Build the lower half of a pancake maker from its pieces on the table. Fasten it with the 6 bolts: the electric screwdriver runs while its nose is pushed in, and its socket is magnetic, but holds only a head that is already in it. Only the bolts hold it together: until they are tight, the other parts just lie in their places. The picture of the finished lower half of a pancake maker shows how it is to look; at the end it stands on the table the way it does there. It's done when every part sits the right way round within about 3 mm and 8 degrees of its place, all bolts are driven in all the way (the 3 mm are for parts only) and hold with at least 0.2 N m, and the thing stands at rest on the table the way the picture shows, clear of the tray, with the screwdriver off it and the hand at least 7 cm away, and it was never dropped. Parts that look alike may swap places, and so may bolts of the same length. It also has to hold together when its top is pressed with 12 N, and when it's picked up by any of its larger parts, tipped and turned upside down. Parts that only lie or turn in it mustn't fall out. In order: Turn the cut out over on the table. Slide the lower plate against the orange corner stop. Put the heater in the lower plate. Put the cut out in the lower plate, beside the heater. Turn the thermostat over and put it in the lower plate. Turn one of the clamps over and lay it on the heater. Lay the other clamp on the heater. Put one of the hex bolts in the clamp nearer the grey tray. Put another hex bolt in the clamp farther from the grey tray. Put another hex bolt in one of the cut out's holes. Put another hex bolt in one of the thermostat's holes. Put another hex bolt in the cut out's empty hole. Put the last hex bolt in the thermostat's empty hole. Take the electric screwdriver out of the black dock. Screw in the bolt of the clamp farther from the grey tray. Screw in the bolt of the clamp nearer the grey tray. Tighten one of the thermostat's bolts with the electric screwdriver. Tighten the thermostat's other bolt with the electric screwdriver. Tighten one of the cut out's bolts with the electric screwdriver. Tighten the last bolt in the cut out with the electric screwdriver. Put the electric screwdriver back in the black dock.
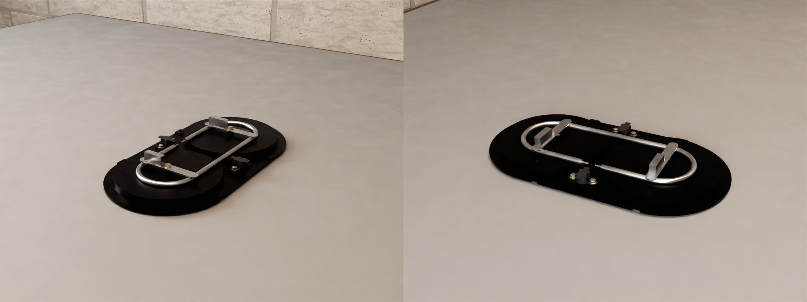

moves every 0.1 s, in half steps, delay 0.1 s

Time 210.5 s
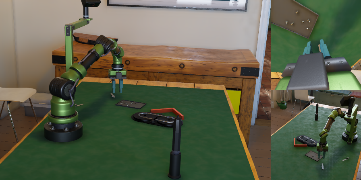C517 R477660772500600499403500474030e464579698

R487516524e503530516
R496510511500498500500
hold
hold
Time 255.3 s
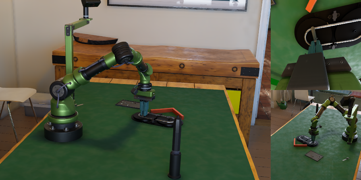C517 R515666699501600500590499457006e488575634

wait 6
R499500498
hold
R500502500
hold
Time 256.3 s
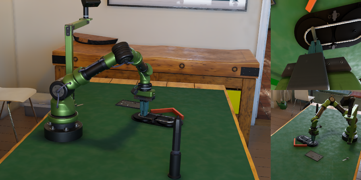C517 R515666699501600500590499457006e488575633

hold
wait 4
R498498501
R497498499
hold
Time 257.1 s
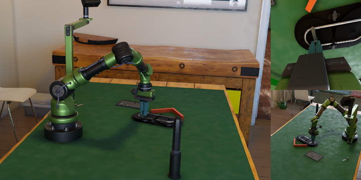C517 R515666699501600500590499457006e488575634

R500502500
hold
hold
hold
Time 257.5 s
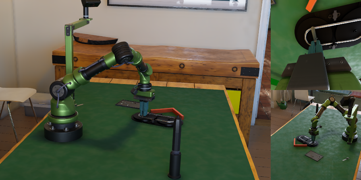C517 R515666699501600500590499457006e488575634

hold
hold
R500502500500500500514
R500502500500500500508
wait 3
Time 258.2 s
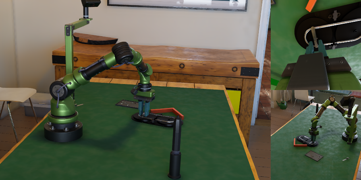C517 R515667699501600500590499457020e488575634

hold
hold
hold
hold
hold
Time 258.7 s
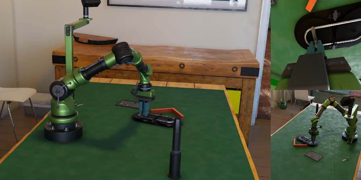C517 R515667699501600500590499457014e488575634

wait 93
R500498500
R500492500
R498484501
R489474505e493490494
R476470511500502500516
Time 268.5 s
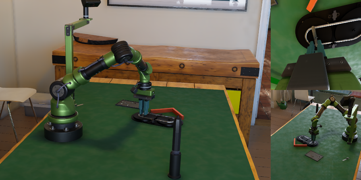C517 R514664699501600500590500457014e488575633

R457474520500506500500
R435482531500508500500
R419492538500508500500
R410500543501508502500e494488529
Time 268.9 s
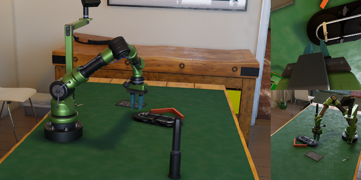C517 R503659704501600500588499453030e485570635

R405502547501508502500
R403500548500510500500
R404500550500510500500e495492551
R406502549501510502500
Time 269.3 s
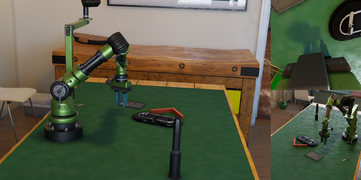C517 R483659714501600500585499447030e483567643

R406502549501510502500
R405498551500508500500e490498567
R405496551500508500500
R406496549501510502500
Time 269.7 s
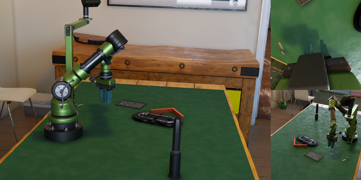C517 R463660724501600500581499442030e481566656

R408498548501510502500
R408500548501510502500e479510572
R406502549501510502500
R408502548500508500500
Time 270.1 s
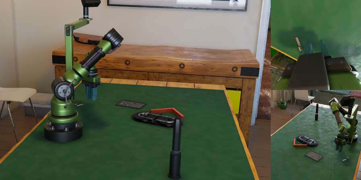C517 R443659735500600500577500436030e476567671

R424508540500506500500
R443516529501506502500e479520550
R466518516
R484516508
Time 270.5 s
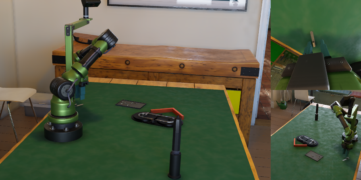C517 R428662742500600500573500432030e469570685

R495510503
R498504501500500500500
hold
hold
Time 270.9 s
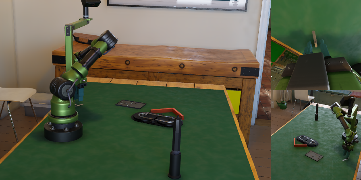C517 R426663743500600500573500432030e469571688

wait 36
R496500497500500500490
R490504494500502500500
R485510492
R484516490500502500500
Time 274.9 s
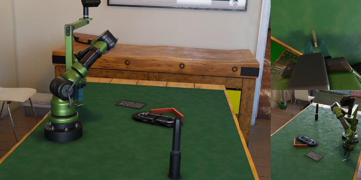C517 R426664742500600500573500431030e469571688

R483518488500504500500
R489514490
R494510496
hold
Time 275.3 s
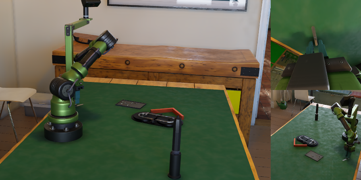C517 R422667740500600500571500430020e468572689

hold
hold
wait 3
R499500498
hold
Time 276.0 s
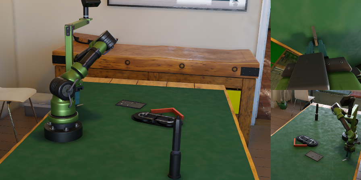C517 R422667740500600500571500430020e468572690

hold
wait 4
R502506499
R502512499
R502514499
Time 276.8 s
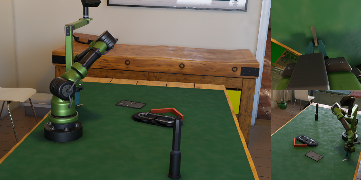C517 R422668740500600500571500430020e468572690

R500514500
R500512500
hold
hold
